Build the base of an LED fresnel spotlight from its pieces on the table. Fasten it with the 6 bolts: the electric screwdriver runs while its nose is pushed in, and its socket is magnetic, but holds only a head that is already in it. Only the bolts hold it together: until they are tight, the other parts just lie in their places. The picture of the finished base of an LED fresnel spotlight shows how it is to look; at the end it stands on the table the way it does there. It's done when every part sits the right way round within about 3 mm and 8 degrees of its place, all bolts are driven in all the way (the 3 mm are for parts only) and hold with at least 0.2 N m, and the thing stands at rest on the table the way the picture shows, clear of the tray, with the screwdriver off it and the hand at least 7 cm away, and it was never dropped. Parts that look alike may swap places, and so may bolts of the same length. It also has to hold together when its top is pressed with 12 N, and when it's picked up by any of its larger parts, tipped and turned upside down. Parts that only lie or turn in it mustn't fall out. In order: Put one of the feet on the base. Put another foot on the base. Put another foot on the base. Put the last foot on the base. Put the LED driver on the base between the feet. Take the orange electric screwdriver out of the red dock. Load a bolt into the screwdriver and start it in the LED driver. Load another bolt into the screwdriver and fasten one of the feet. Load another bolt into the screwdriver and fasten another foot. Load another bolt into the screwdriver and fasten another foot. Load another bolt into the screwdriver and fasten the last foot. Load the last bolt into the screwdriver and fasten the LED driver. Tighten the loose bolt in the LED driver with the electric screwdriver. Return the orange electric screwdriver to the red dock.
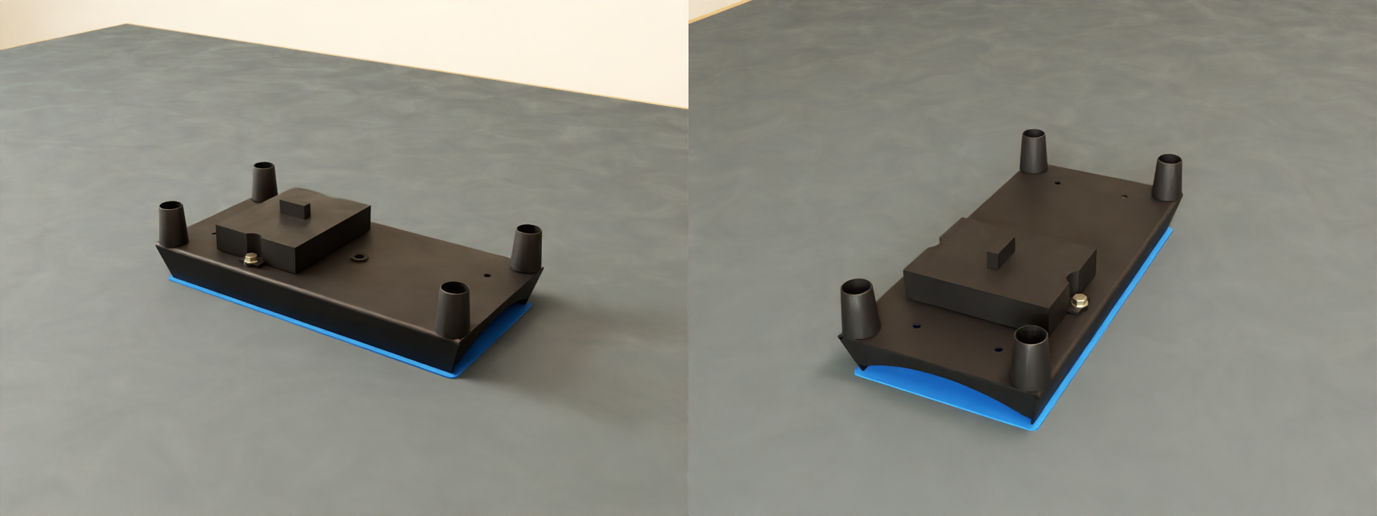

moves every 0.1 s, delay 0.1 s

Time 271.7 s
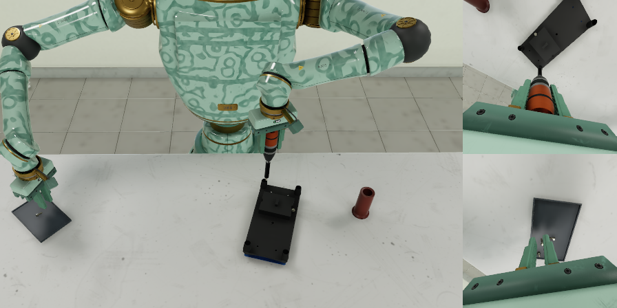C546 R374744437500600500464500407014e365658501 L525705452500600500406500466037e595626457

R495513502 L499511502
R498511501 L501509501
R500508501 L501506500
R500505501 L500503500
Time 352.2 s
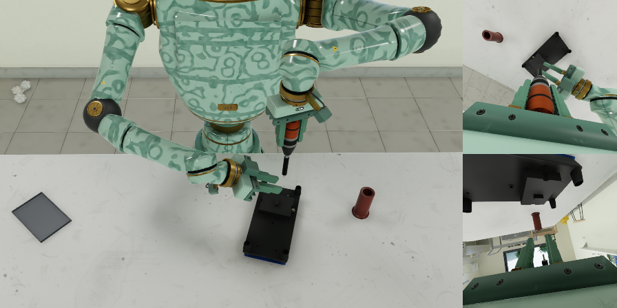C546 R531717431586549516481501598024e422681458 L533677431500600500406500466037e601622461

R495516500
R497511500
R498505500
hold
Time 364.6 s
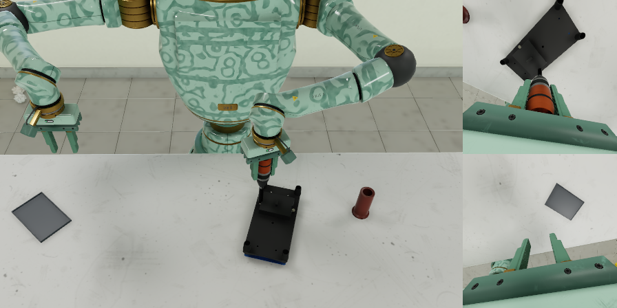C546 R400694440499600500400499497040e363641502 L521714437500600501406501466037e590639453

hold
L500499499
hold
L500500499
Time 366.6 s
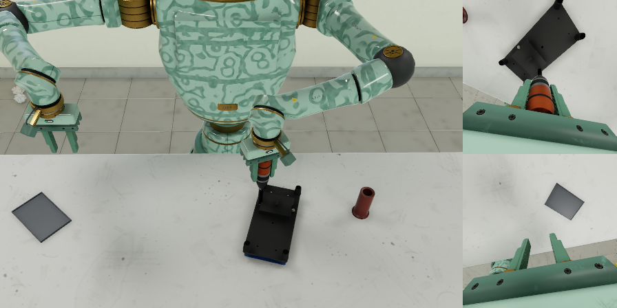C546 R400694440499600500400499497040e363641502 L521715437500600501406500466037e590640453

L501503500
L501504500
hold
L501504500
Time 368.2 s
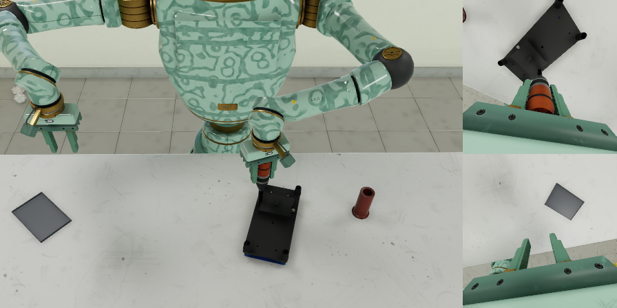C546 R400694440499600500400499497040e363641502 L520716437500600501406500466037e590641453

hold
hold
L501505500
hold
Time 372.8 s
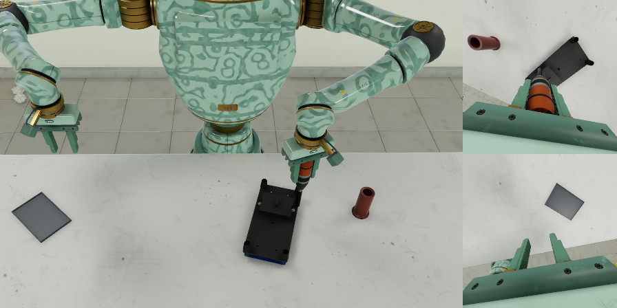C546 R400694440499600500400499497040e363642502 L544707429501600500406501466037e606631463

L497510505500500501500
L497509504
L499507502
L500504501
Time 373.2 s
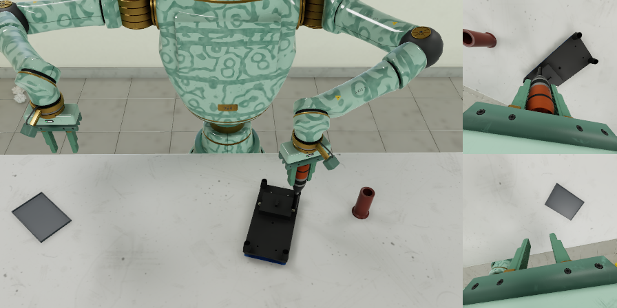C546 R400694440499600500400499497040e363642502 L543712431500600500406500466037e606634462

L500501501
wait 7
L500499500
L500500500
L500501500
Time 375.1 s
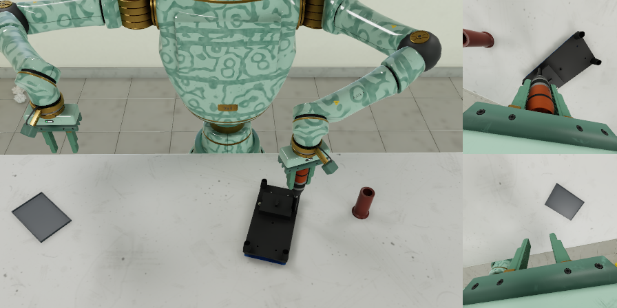C546 R400694440499600500400499497040e363642502 L543715431500600501406500466037e606636462

hold
hold
hold
hold
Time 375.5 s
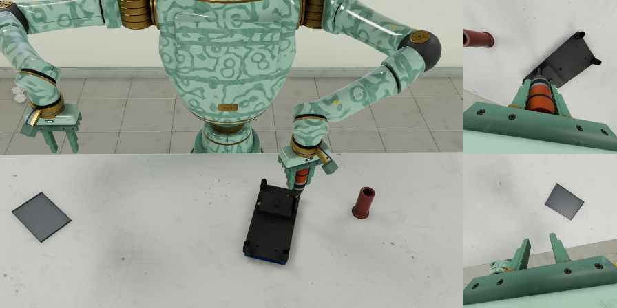C546 R400694440499600500400499497040e363642502 L543715431500600501406500466037e606636462

L500499501
L500501501
L500504501
L501506500
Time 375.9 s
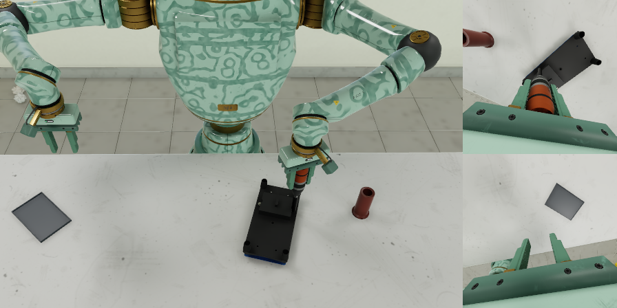C546 R400694440499600500400499497040e363642502 L543715431500600500406500466037e606636462

L501506500
hold
hold
L501504500
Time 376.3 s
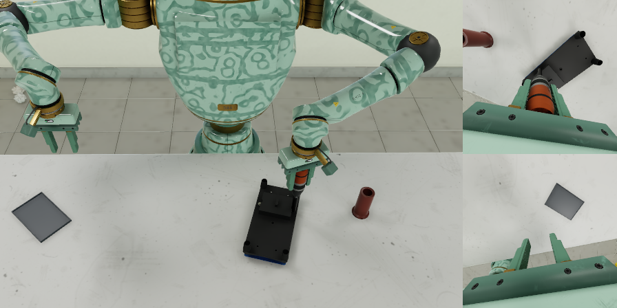C546 R400694440499600500400499497040e363642502 L543716431500600501406500466037e605637462

L501505500
hold
L500505501
hold
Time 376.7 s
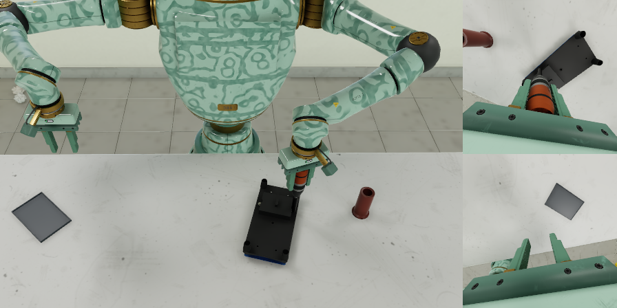C546 R400694440499600500400499497040e363642502 L543716431500600501406500466037e605637462

L501505500
L501505500
hold
hold
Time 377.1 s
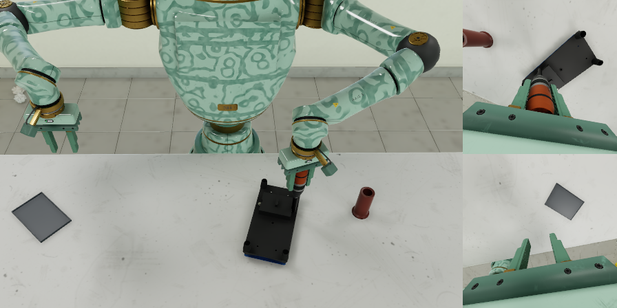C546 R400694440499600500400499497040e363642502 L543717431500600501406500466037e605637461

L501505501
hold
L501505500
L501506500
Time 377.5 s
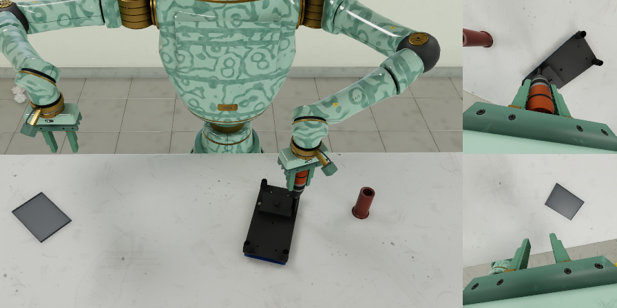C546 R400694440499600500400499497040e363642502 L543717431500600500406500465037e605637462

hold
hold
L501505500
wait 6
Le501509500
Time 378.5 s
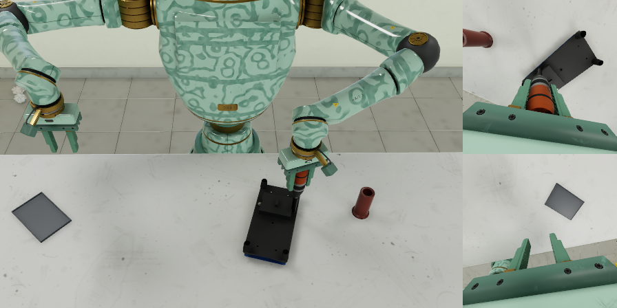C546 R400694440499600500400499497040e363642502 L543717431500600501406500466037e605637461

hold
hold
hold
hold
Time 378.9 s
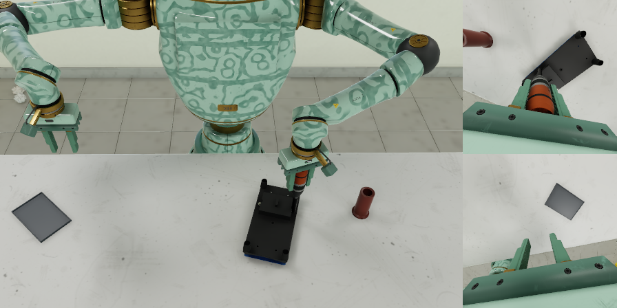C546 R400694440499600500400499497040e363642502 L543717431500600501406500466037e606639462

hold
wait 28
L501502500
L501497500
L501492500
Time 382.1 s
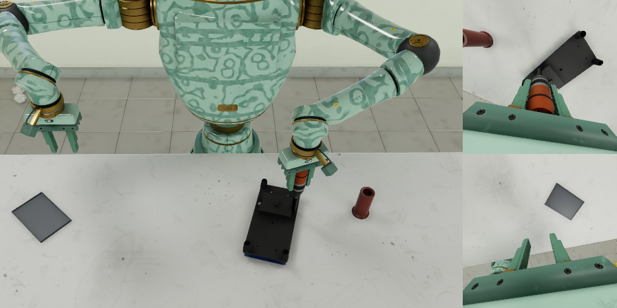C546 R400694440499600500400499497040e363642502 L543716431500600501406500466037e606638462

L501489500
L501479501
L501471502
L509466501
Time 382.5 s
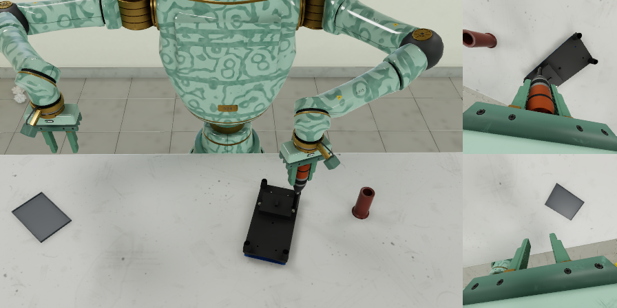C546 R400694440499600500400499497040e363642502 L544710431500600500406500466037e607635463

L521463500
L533466501500504500500
L541472502500510499500
L546482502500517499500
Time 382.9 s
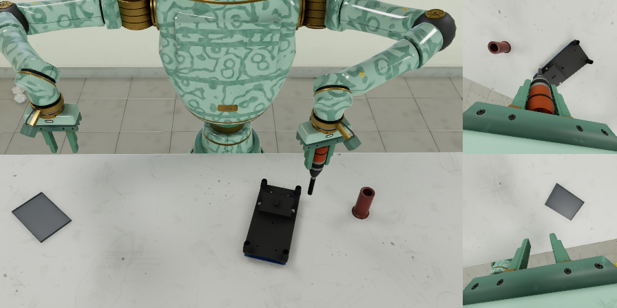C546 R400694440499600500400499497040e363642502 L554695431500600500404500471037e614628470

L548490501501522500500
L551495500501525500500
L552498500500527500500
L547500501500525499500
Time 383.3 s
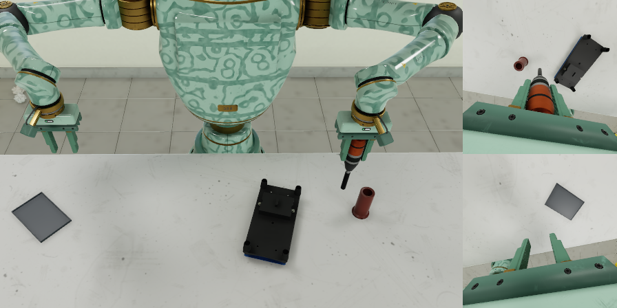C546 R400694440499600500400499497040e363642502 L576691432499600500400499505037e625631483

L539502502500521499500
L526506502500514499500
L515509501500508500500
L506507500
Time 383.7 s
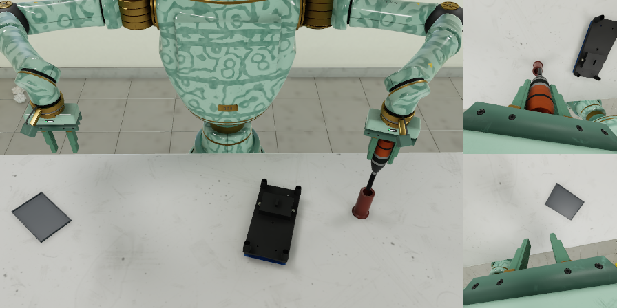C546 R400694440499600500400499497040e363642502 L590693433500600500405500531037e631636493

hold
hold
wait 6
L500500502
L502505507
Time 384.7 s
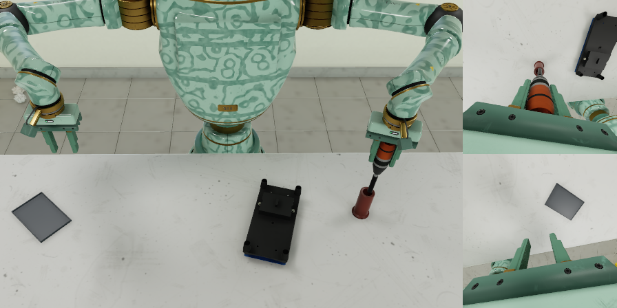C546 R400694440499600500400499497040e363642502 L591695433499600500405499533037e631637494

L503510511
L503515510
L502519507
L501522503
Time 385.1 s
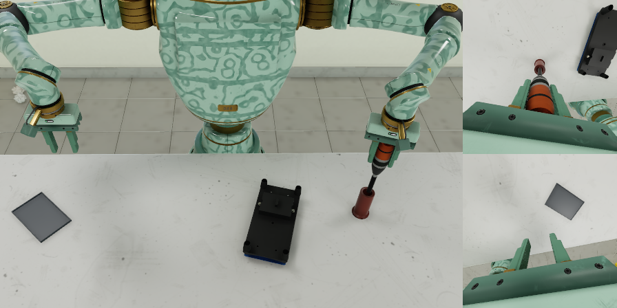C546 R400694440499600500400499497040e363642502 L592700436499600500405499533037e632639497

L500523501
L499523500e499503497
L499522500
L500521501
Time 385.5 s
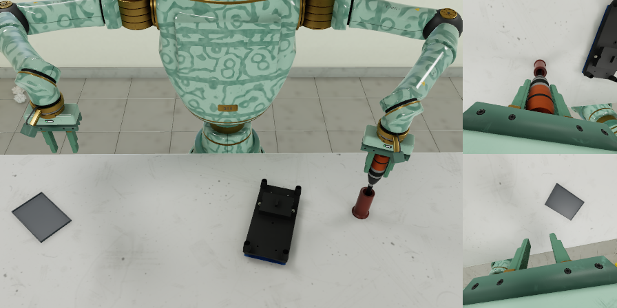C546 R400694440499600500400499497040e363642502 L592711437499600500405499533037e632641496

L500521501
L501516500
L501510500
L500507501
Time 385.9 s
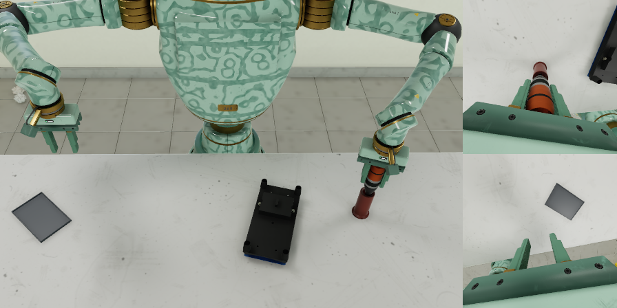C546 R400694440499600500400499497040e363642502 L592720436499600500405499532037e632644494

L500506500
L501504500
hold
hold
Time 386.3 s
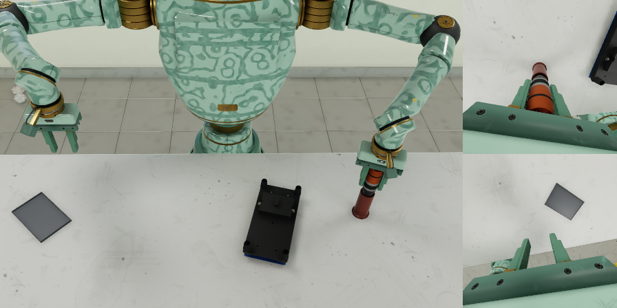C546 R400694440499600500400499497040e363642502 L592722437499600500405499533037e631645494

hold
hold
L502502500499500499525
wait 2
L500500500
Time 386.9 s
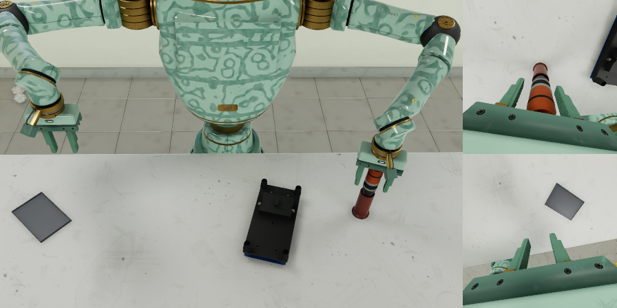C546 R400694440499600500400499497040e363642502 L592723436499600499405500533062e631645494

L500496500
L501488500
L501479499
L499474499
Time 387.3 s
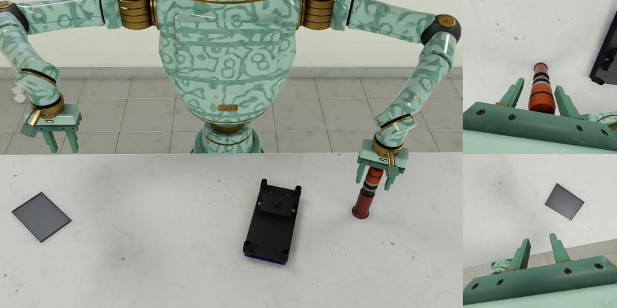C546 R400694440499600500400499497040e363642502 L593719436500600499405500532062e632644494

L498472500
L499472500
L500473501
L501472501
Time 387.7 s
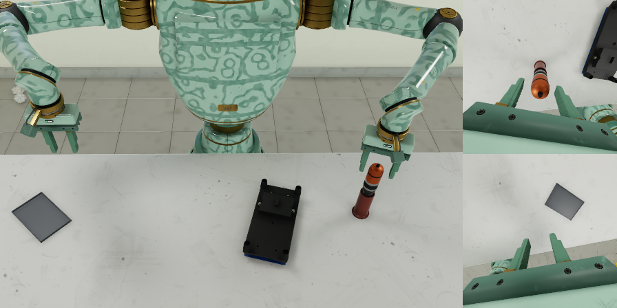C546 R400694440499600500400499497040e363642502 L592707436500600499406500533062e632641496

L501475501
L500481501
L500488501
hold
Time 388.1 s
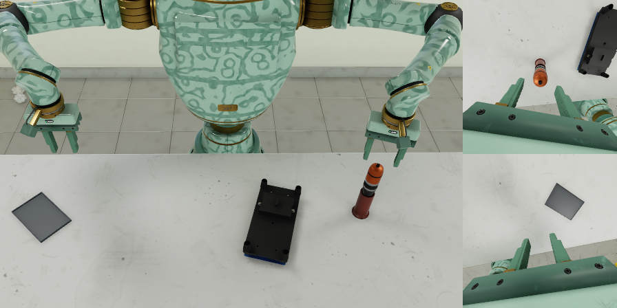C546 R400694440499600500400499497040e363642502 L592697436500600499406500533062e633638497

hold
hold
hold
hold
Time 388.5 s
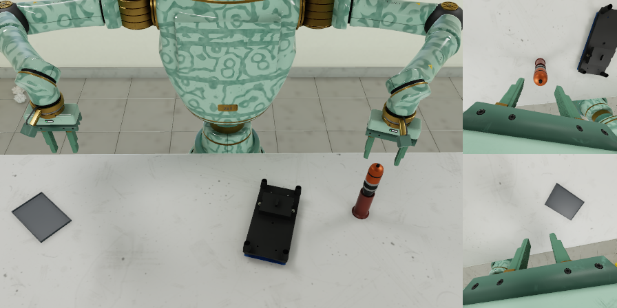C546 R400694440499600500400499497040e363642502 L593697437500600499406500533062e633638498

hold
hold
hold
hold
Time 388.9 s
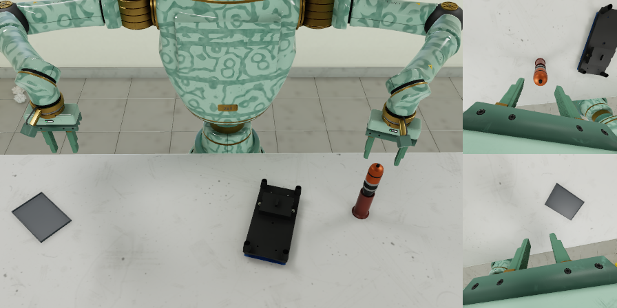C546 R400694440499600500400499497040e363642502 L593697437500600499406500533062e633638497

done
